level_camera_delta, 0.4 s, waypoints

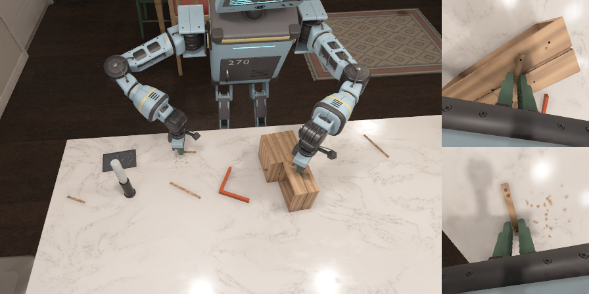R -191 1154 840, 0 100 0, -3 0 -100, 11. L 293 1002 642, -1 100 0, -55 0 -83, 9. Base. Camera 1166, -1 80 60, 100 1 0

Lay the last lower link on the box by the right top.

R499502500499500500497 L499504499500500500497 B500500500
